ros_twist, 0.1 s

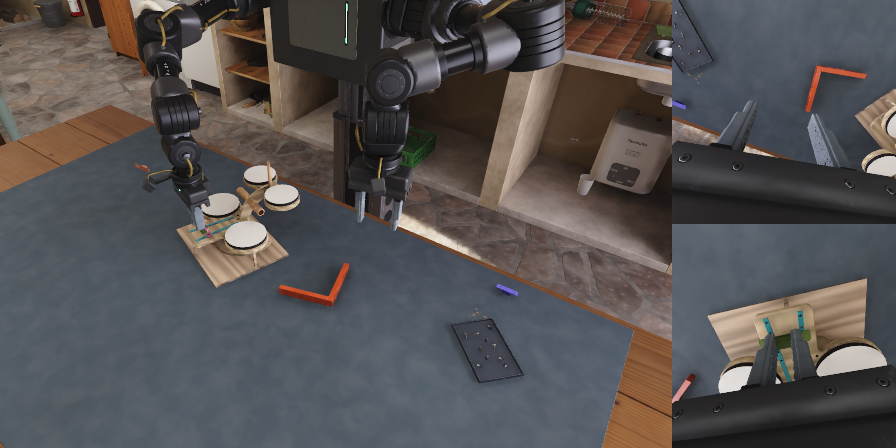R 573 -58 106, 0 0 -100, -33 -94 0, 17. L 470 389 255, 0 0 -100, 23 -97 0, 60. Camera 1116 747 823, -64 -45 -62, -58 81 0

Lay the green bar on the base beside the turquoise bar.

right_twist: {linear: {x: 0.000, y: -0.013, z: -0.037}, angular: {x: 0.00, y: 0.00, z: 0.00}}
right_gripper: {position: 0.012}
left_twist: {linear: {x: 0.000, y: 0.000, z: 0.000}, angular: {x: 0.00, y: 0.00, z: 0.00}}
left_gripper: {position: 0.060}
